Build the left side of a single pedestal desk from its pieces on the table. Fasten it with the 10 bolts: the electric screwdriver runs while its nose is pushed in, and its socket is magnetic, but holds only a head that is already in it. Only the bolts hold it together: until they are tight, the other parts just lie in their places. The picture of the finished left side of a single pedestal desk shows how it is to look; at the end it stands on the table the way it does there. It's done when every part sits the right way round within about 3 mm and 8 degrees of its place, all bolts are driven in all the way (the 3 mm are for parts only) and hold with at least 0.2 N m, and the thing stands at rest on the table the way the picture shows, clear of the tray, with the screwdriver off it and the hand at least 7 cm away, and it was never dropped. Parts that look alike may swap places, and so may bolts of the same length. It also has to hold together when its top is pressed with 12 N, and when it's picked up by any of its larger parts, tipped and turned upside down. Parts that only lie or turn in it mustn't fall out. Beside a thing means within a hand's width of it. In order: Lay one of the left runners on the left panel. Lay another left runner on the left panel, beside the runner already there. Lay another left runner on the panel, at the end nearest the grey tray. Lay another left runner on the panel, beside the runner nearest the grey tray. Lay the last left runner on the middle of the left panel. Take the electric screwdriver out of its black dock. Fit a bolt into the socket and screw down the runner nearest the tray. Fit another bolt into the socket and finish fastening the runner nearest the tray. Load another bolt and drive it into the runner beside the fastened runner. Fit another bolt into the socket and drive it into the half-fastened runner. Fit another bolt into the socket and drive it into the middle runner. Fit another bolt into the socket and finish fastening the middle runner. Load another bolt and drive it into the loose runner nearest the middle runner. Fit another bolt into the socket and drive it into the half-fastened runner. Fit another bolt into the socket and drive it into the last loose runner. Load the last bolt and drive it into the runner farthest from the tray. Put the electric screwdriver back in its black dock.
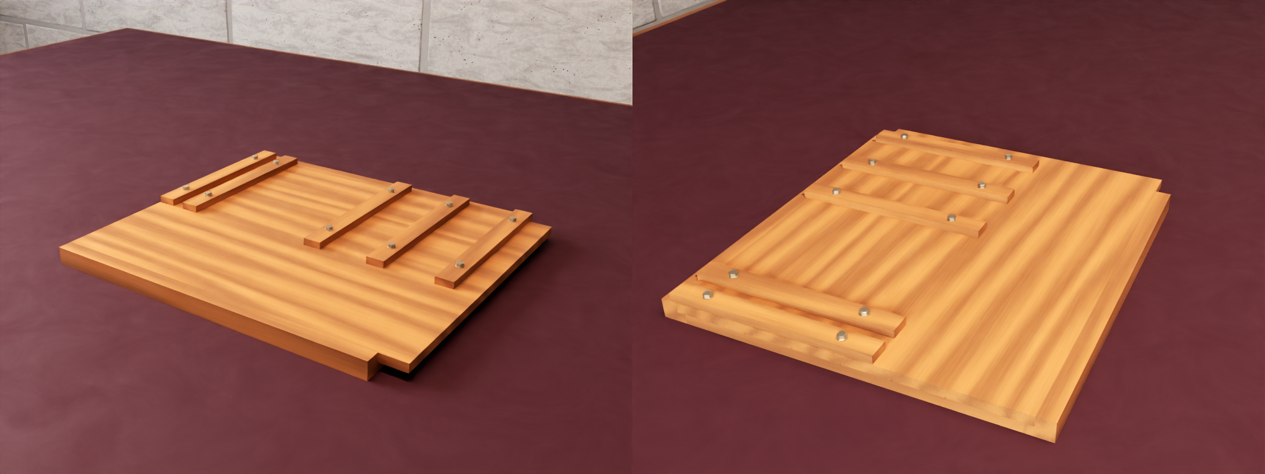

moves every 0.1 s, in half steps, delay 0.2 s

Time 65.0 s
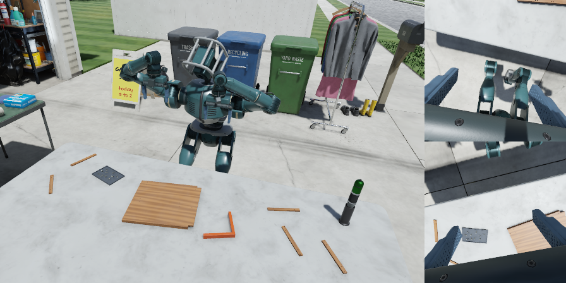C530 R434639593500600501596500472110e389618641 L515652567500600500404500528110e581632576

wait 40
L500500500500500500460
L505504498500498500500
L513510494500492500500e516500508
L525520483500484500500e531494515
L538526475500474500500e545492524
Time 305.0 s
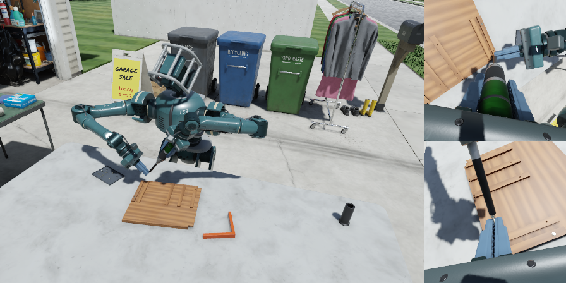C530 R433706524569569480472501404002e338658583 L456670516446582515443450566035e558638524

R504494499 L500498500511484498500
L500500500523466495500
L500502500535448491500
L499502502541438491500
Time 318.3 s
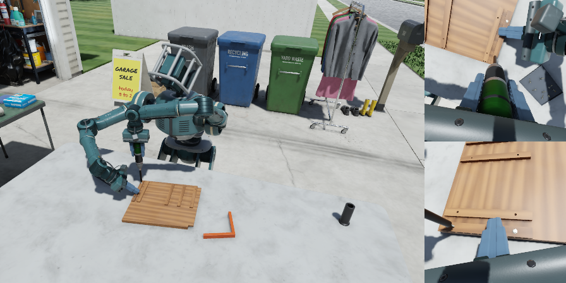C530 R422722508571570511516501401000e349671567 L423681525500600500400500502035e497617525

hold
L500500500
L500496500
L500494500
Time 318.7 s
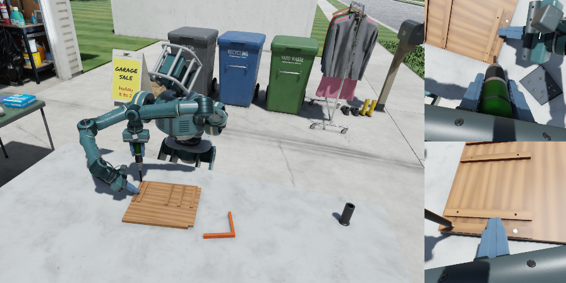C530 R422722508571570511516501401000e349671567 L423681525500600500400500502035e497617525

L498496499
hold
hold
L499500497
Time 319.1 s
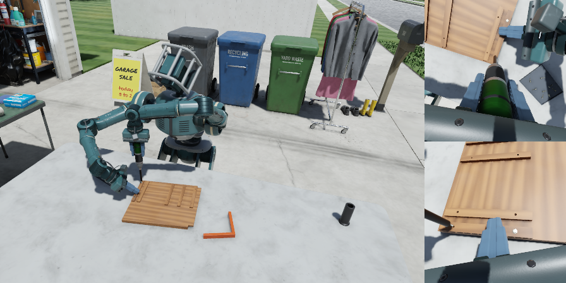C530 R422722508571570512516501401000e349671567 L423681525500600500400500502035e497617525

L501500498
hold
L500500500
hold
L498502499
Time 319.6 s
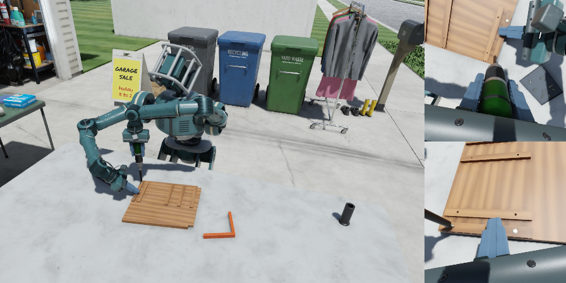C530 R422722508571570512516501401000e349671567 L423681525500600500400500502035e497617525

hold
hold
L500504500
hold
hold
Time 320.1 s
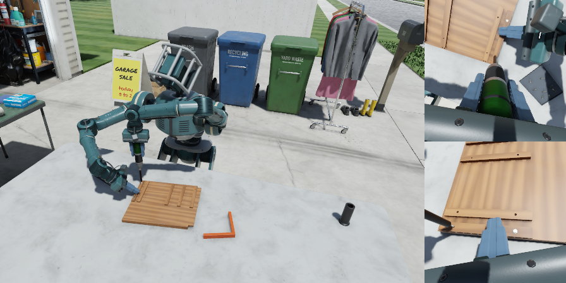C530 R422722508571570511516501401000e349671567 L423681525500600500400500502035e497617525

hold
hold
hold
hold
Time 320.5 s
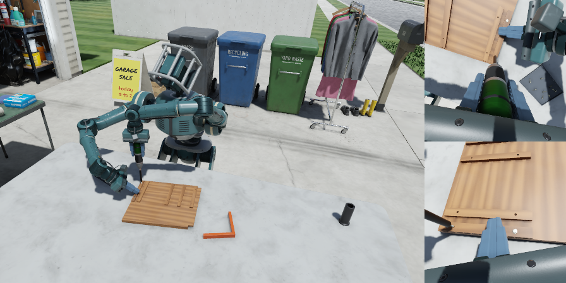C530 R422722508571570511516500401000e349671567 L423681525500600500400500502035e497617525

L500500500
L500496500
L501496498
L499496497
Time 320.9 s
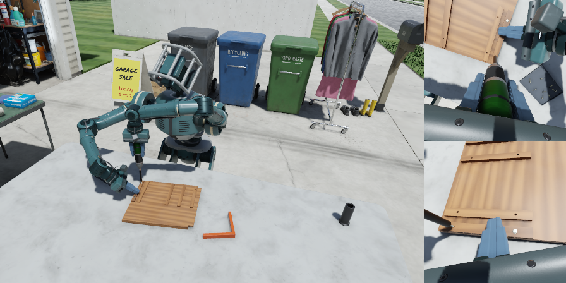C530 R422722508571570511516501401000e349671567 L423681525500600500400500502035e497617525

hold
L498498499
L498500499
hold
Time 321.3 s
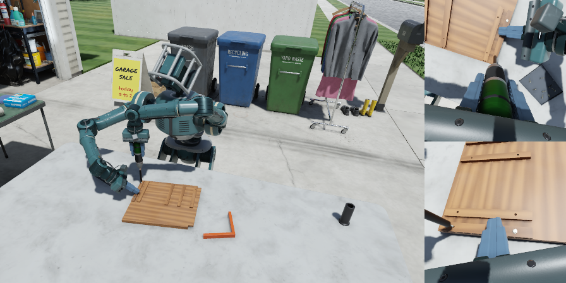C530 R422722508571570512516501401000e349671567 L423681525500600500400500502035e497617525

L499500497
L499500496
hold
L500500500
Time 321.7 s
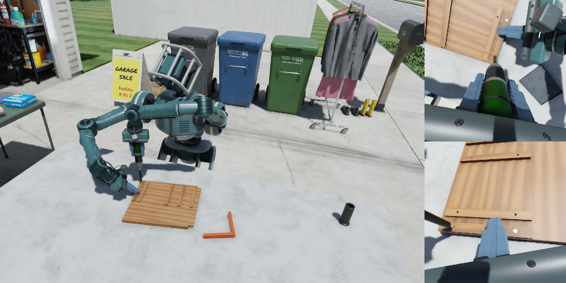C530 R422722508571570512516501401000e349671567 L423681525500600500400500502035e497617525

hold
L500500500
hold
hold
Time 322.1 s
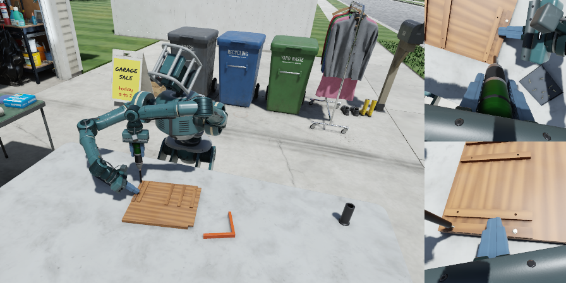C530 R422722508571570512516501401000e349671567 L423681525500600500400500502035e497617525

hold
hold
hold
hold
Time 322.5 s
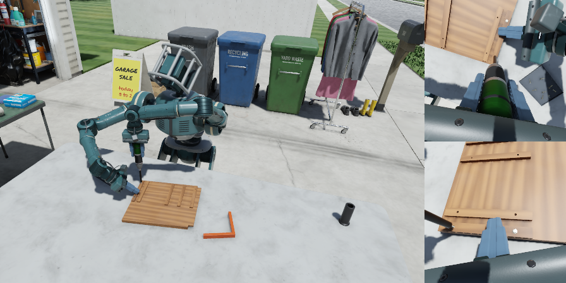C530 R422722508571570512516501401000e349671567 L423681525500600500400500502035e497617525

hold
L500502500
L501504498
L500506500
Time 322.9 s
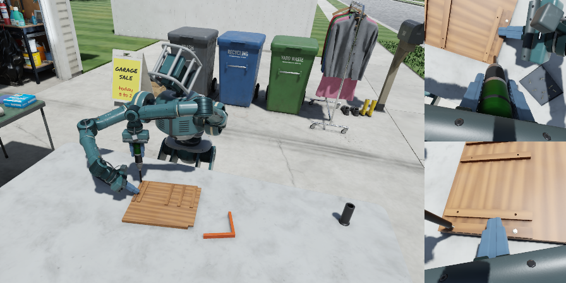C530 R422722508571570512516501401000e349671567 L423681525500600500400500502035e497617525

hold
L498502499
hold
L498500499
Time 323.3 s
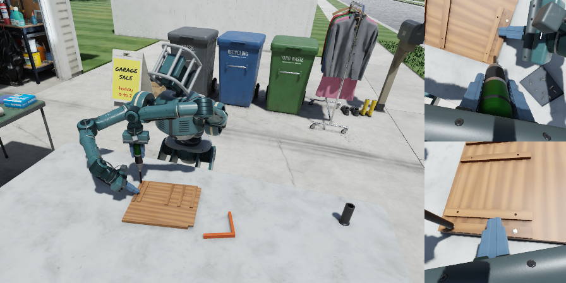C530 R422722508571570512516501401000e349671567 L423683525500600500400500502035e497618525

L498502499
hold
L501506498
L501508498
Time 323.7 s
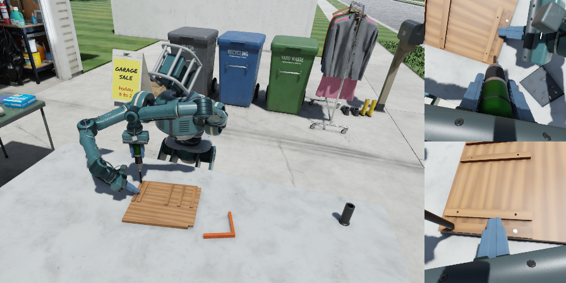C530 R422722508571570511516501401000e349671567 L423683525501600500400501502035e496618525

L498510499
L498508499
hold
L501506498
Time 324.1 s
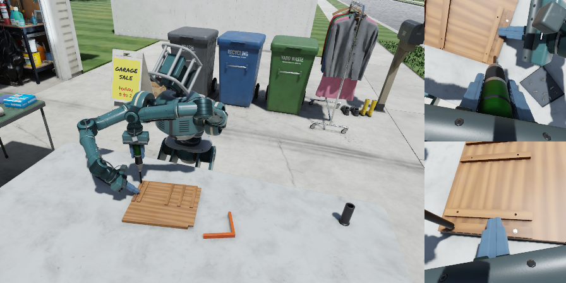C530 R422722508571570511516500401000e349671567 L423683525501600500400501502035e496618525

hold
hold
L500508500
hold
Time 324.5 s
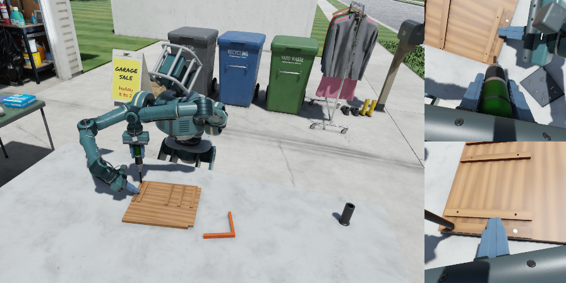C530 R422722508571570511516500401000e349671567 L423683525501600500400501502035e496618525

hold
L501508498
hold
hold
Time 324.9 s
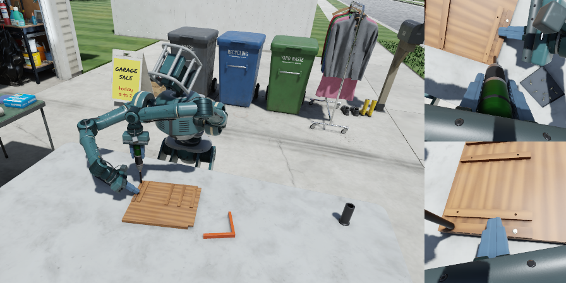C530 R422722508571570511516500401000e349671567 L423684525500600500400500502035e496618524

L498508499
hold
hold
L501508498
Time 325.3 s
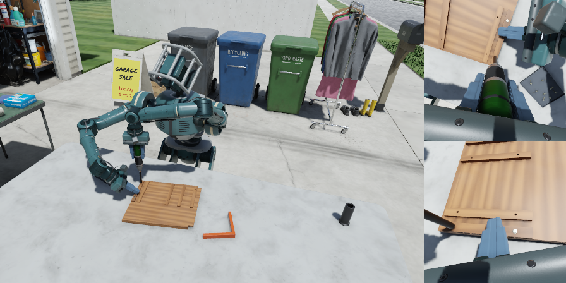C530 R422722508571570511516500401000e349671567 L423684525501600500400501502035e496619524

hold
L500508500
L500508500
hold
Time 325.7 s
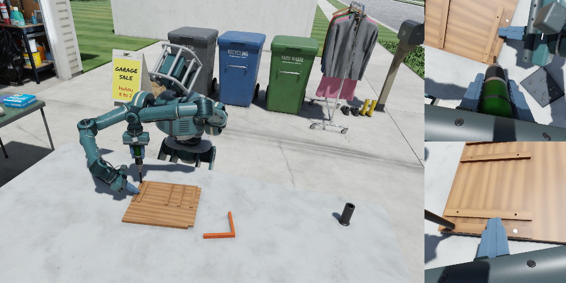C530 R422722508571570511516500401000e349671567 L423684525500600500400500502035e496619524

hold
hold
hold
hold
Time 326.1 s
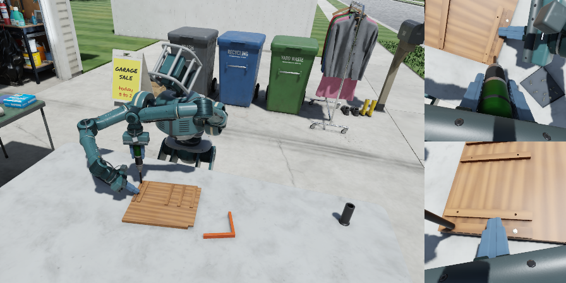C530 R422722508571570511516500401000e349671567 L423684525500600500400500502035e496619524

hold
L499508497
hold
hold
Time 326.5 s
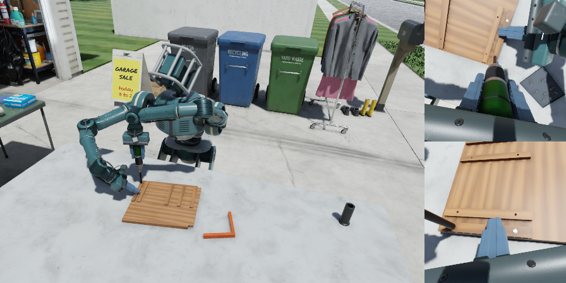C530 R422722508571570511516500401000e349671567 L423684525500600500400500502035e496619524

L500508500
hold
hold
L499508497
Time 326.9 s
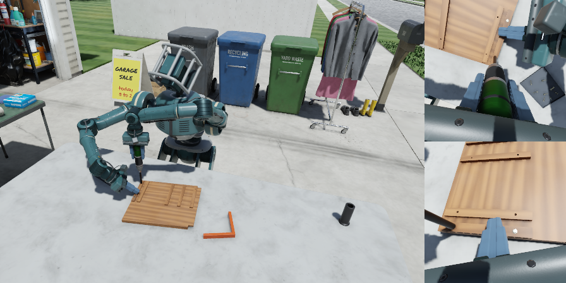C530 R422722508571570511516500401000e349671567 L423684525500600500400500502035e496619524

hold
hold
hold
hold
